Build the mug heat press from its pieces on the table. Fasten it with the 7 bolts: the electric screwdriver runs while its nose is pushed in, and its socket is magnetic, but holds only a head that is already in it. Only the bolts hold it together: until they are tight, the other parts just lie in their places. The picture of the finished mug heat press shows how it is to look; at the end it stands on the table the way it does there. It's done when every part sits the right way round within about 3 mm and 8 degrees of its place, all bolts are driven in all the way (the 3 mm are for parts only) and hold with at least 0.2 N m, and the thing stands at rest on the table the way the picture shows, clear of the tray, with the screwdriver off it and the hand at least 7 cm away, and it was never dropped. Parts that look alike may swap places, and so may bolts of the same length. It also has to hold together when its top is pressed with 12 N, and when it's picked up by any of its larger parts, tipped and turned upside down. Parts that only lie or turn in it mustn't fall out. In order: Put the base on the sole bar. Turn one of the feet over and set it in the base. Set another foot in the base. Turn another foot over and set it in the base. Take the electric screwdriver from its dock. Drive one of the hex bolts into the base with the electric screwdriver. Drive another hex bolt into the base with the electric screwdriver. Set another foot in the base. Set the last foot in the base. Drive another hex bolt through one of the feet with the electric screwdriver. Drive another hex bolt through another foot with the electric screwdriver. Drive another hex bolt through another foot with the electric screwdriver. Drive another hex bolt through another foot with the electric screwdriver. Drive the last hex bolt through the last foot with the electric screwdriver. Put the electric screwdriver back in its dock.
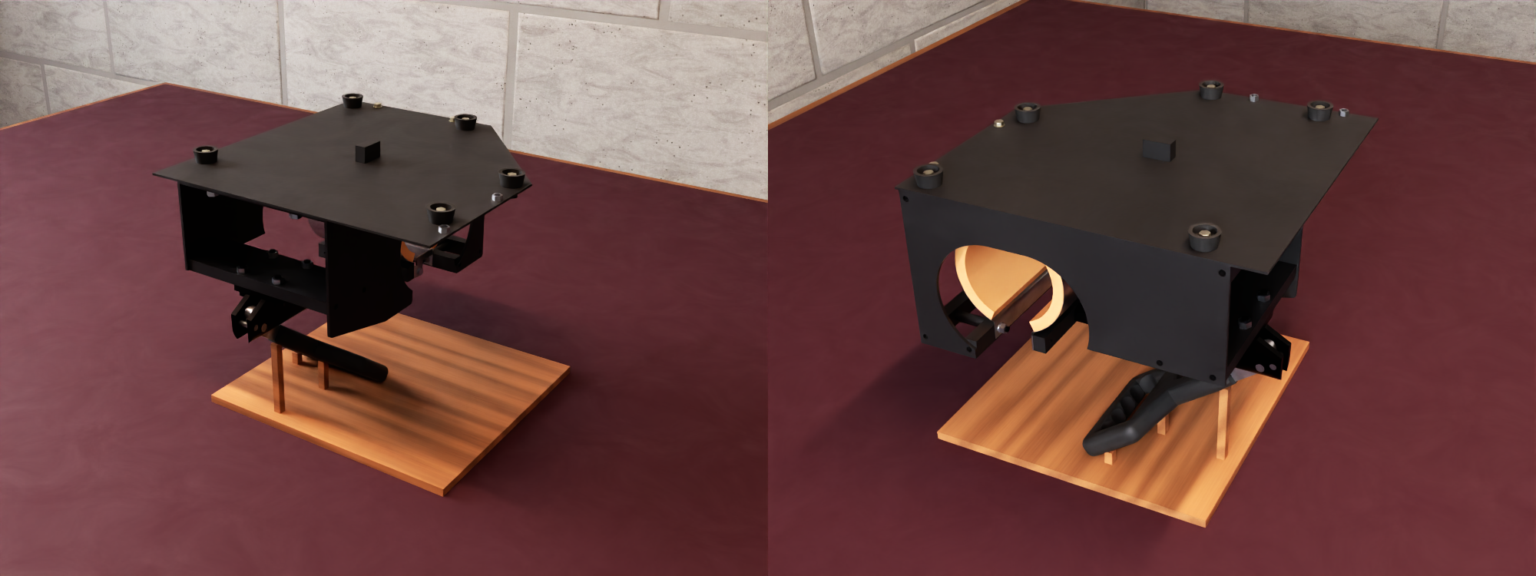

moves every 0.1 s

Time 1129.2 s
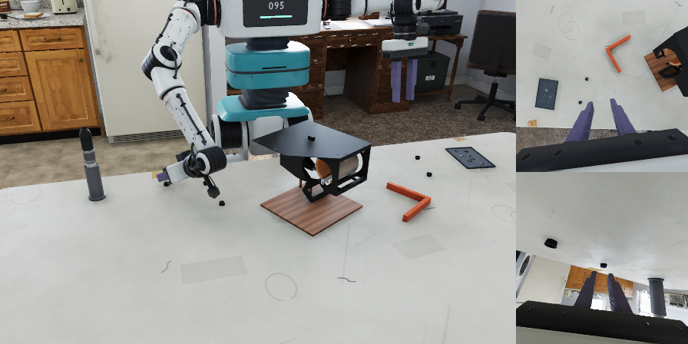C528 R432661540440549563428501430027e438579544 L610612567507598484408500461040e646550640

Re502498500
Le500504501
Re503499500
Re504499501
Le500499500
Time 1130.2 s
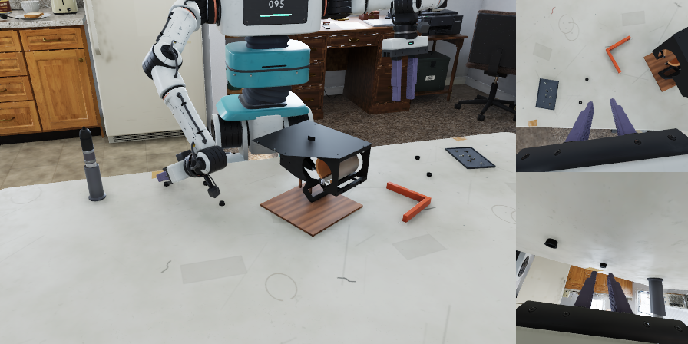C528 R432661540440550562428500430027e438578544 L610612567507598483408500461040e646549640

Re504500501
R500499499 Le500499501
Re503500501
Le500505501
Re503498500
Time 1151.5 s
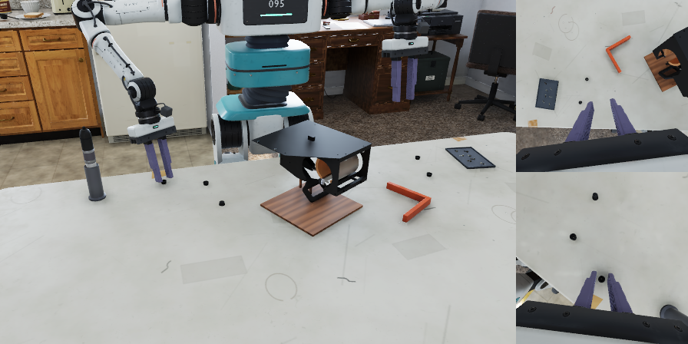C528 R432664541517597483428500431027e376556596 L610612567507598484408500461040e646549640

R501504500
R500505500
R500504500
R500503500
R500502500
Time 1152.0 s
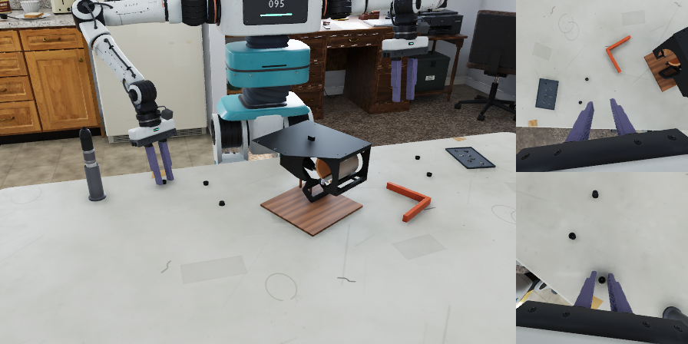C528 R432666541517597483428500431027e377557595 L610612567507598483408500461040e646549640

hold
hold
R500500500500500500484
hold
hold
hold
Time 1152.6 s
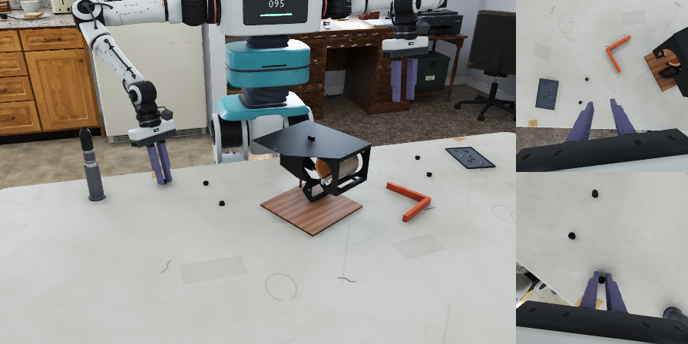C528 R432667541517597483428500431016e377557594 L610612567507598483408500461040e646549640

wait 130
R500498500
R500493500
R502485500
R505477499
R509469496500499500500
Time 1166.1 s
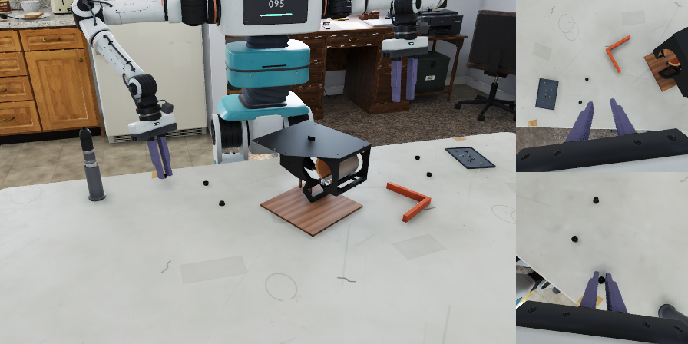C528 R433660540517597482428500431016e376556598 L610612567507598484408500461040e646549640

R517463493501498500500
R525459491501496500500
R532458490500495500500
R537460488500493500500
R539462484500491500500e513494463
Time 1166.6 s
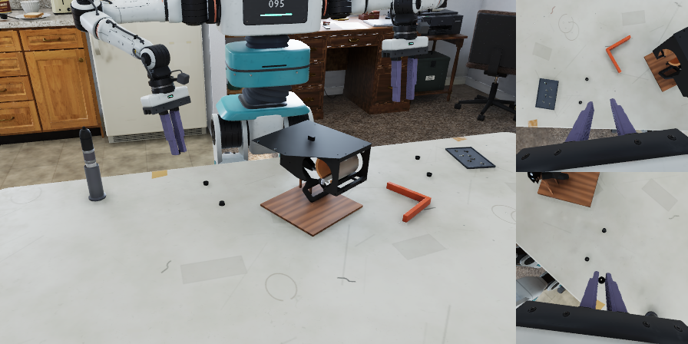C528 R447638535518597484434500425016e378555591 L610612567507598483408500461040e646549640

R540464482500490500500
R541467483500489500500e521488459
R541469485500488500500 Le500503501
R542470484500487500500e527486462
R543471483500487500500
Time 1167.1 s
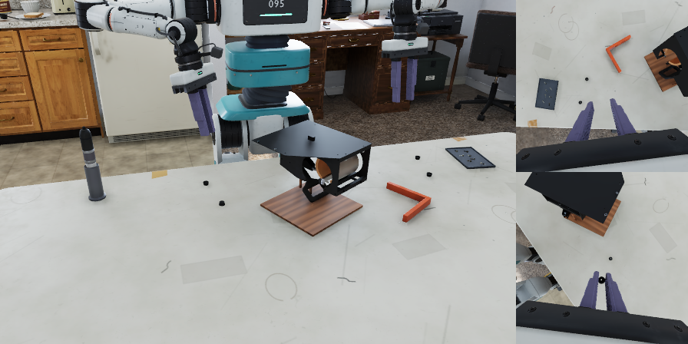C528 R470620526520597489452500412016e390549569 L610612567507598484408500461040e646549640

R545471482499489500500
R546476483500490499500
R548478481500492499500
R548483481499494500500e543487472
R545491482499495500500
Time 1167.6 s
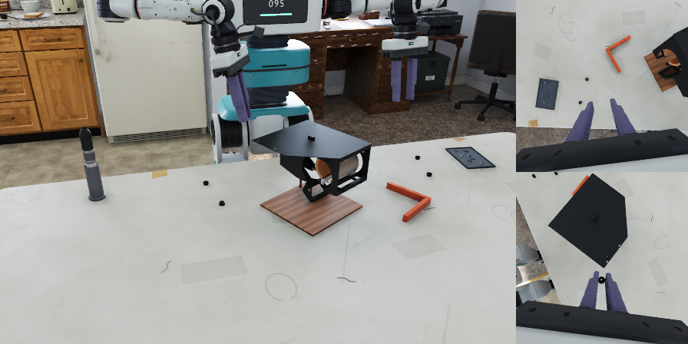C528 R496607516522597493469500405016e412541550 L610612567507598484408500461040e646548640

R537501483499497499500
R524513487499498499500
R512519492
R504520497
R501515499
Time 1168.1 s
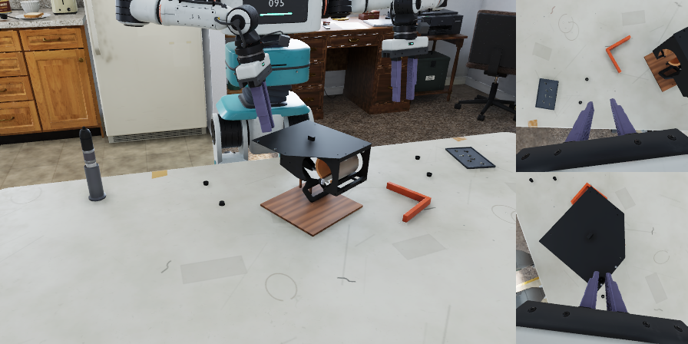C528 R508613510522597493472499404016e424544544 L610612567507598484408500461040e646548640

R500508500
hold
hold
hold
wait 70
R499503499
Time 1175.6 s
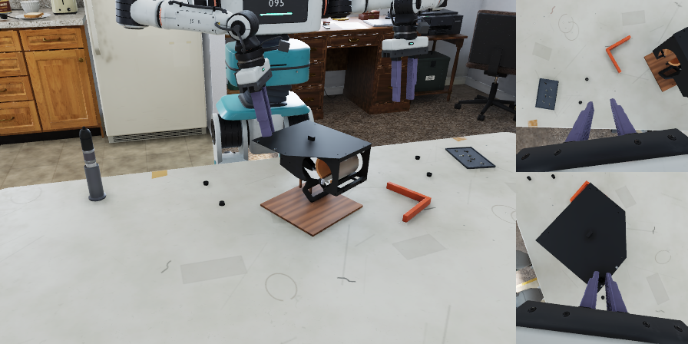C528 R508615510522597493472499404016e424545544 L610612567507598484408500461040e646548640

R499506499
R499508499
R499508499
R499506499e500499500
R499505500
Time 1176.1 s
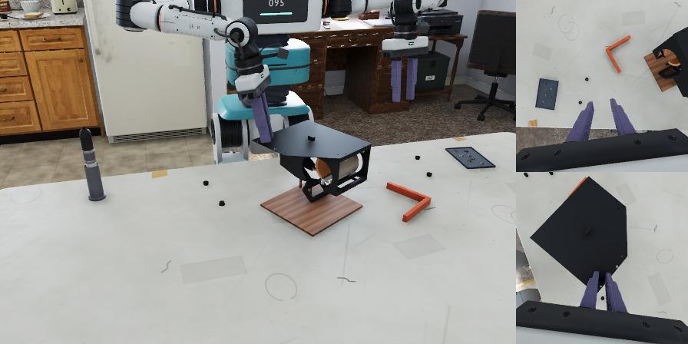C528 R507619510522597493472499404016e423546544 L610612567507598483408500461040e646548640

R500503500
R500503500
hold
R500501501
hold
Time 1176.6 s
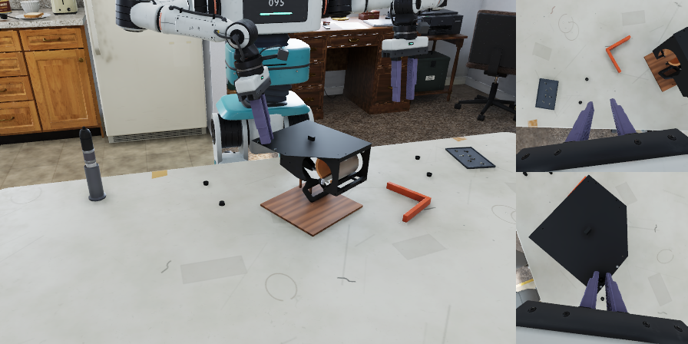C528 R507620510522597492472499404016e423546544 L610612567507598483408500461040e646548640

hold
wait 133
R500501500500500500515
R500501500501500500509
hold
hold
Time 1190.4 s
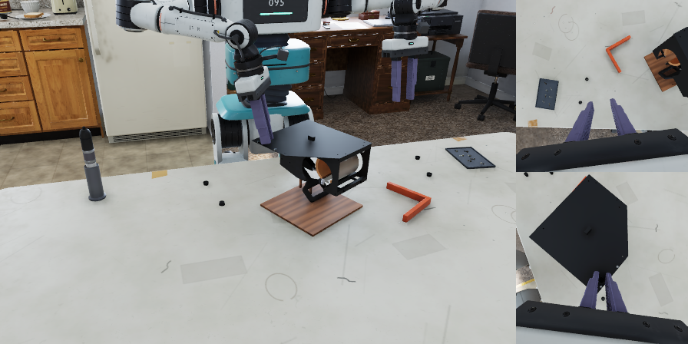C528 R507620510522597493472500404019e423546544 L610612567507598483408500461040e646548640

hold
hold
hold
R500497499
R500492499
R500486500
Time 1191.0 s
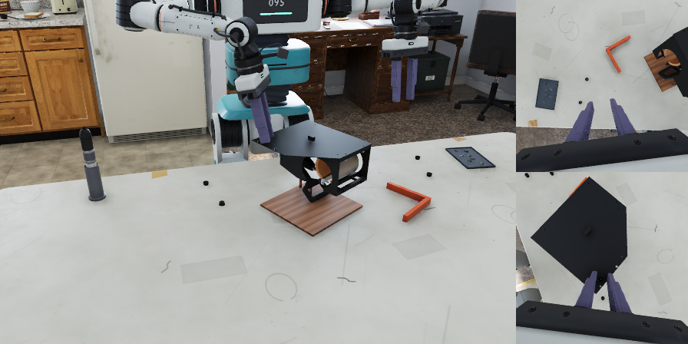C528 R507618510522597493472500404025e423546544 L610612567507598484408500461040e646548640

R500482500499499500500
R495478504500497500500
R488474509500495499500
R478478516500492499500
R469488523500487499504
